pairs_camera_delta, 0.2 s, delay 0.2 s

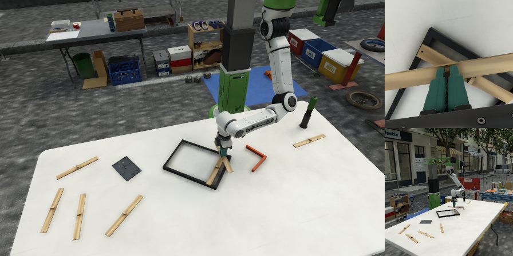R 162 132 1237, 3 73 68, 26 65 -71, 7. Base. Camera 1032, -3 -73 -68

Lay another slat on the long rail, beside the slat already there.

position x=-54 y=+24 z=-11 rotation rx=+0.6 ry=+24.0 rz=+22.6 grip=-7
